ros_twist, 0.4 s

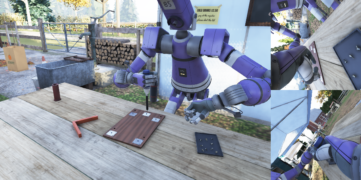R 392 14 237, -58 81 8, 81 58 4, 0, tips 35 66 101, 20 38 67, 5 37 67, -9 34 61. L 471 204 81, 68 -42 -60, 61 78 14, 4, tips 17 -33 106, 18 -61 108, 6 -43 74, -10 -40 66. Base. Camera 1186 430 498, -77 -54 -35, -58 82 0

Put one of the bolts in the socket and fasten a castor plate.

right_twist: {linear: {x: -0.027, y: -0.060, z: -0.055}, angular: {x: -0.07, y: -0.03, z: 0.00}}
right_gripper: {position: 0.000}
right_thumb: {thumb_x: 0.000, thumb_y: 0.000, thumb_z: 0.000}
right_index: {index_x: 0.000, index_y: 0.000, index_z: 0.000}
right_middle: {middle_x: 0.000, middle_y: 0.000, middle_z: 0.000}
right_ring: {ring_x: 0.000, ring_y: 0.000, ring_z: 0.000}
left_twist: {linear: {x: -0.007, y: 0.030, z: -0.001}, angular: {x: 0.35, y: 0.15, z: 1.19}}
left_gripper: {position: 0.004}
left_thumb: {thumb_x: 0.000, thumb_y: 0.000, thumb_z: 0.000}
left_index: {index_x: 0.000, index_y: 0.000, index_z: 0.000}
left_middle: {middle_x: 0.000, middle_y: 0.000, middle_z: 0.000}
left_ring: {ring_x: 0.000, ring_y: 0.000, ring_z: 0.000}
cmd_vel: {linear: {x: 0.000, y: 0.000}, angular: {z: 0.000}}
